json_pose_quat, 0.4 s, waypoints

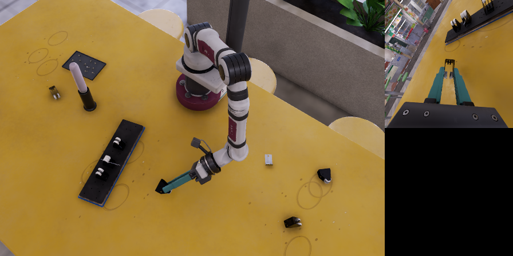R 381 174 816, 76 -48 -45, -62 -31 -72, 22. Camera 673 495 1875, -41 -32 -85, -62 79 0
{"arm": {"position": [0.381, 0.174, 0.816], "rotation": [0.097, -0.624, 0.579, -0.516], "gripper": 0.022}}

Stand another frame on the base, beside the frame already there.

{"arm": {"position": [0.398, 0.178, 0.819], "rotation": [0.196, -0.465, 0.712, -0.488], "gripper": 0.000}}
